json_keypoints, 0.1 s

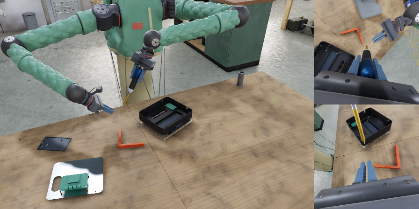R 617 -378 149, 1 72 -70, 100 -3 -1, 7. L 624 -229 309, 0 -47 -88, -77 -57 30, 34. Camera 1693 -549 913, -76 31 -57, 39 92 -2
{"right": {"points": [615.4, -464.0, 232.5, 603.0, -377.7, 148.8, 630.2, -378.4, 148.5]}, "left": {"points": [624.4, -172.4, 415.1, 603.7, -244.1, 317.4, 645.1, -213.5, 301.0]}}

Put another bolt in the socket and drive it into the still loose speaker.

{"right": {"points": [615.4, -464.0, 232.6, 602.2, -377.8, 149.0, 630.9, -378.5, 148.7]}, "left": {"points": [636.8, -134.4, 419.6, 628.7, -187.3, 311.7, 644.1, -175.4, 306.6]}}
